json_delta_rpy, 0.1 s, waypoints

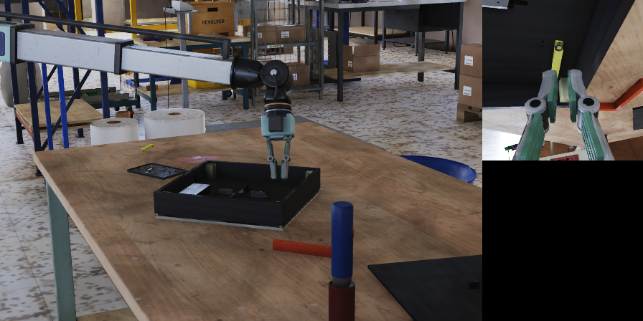R 775 -705 95, -16 -37 -92, 84 -54 7, 10. Base. Camera 23 -2330 583, 36 90 -25, 92 -38 -2

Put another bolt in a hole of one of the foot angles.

{"arm": {"position": {"x": 0.3, "y": -1.1, "z": 4.8}, "rotation": {"roll": 0.3, "pitch": -0.2, "yaw": 0.1}}}
